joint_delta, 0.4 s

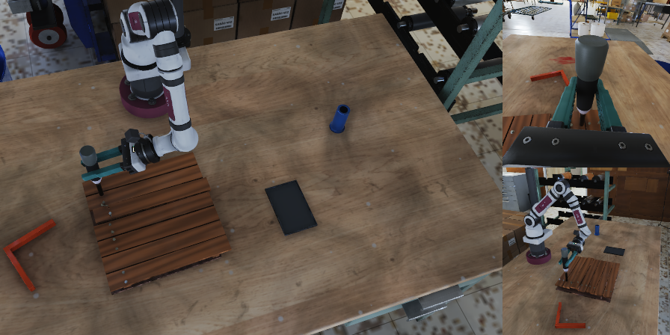R joints -4 41 118 -101 92 -48, 321 -207 171, -11 -94 -31, -99 11 0, 29. Camera 1003 -117 1210, -47 24 -85, 32 94 8

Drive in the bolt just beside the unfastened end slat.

R501502501503493504471
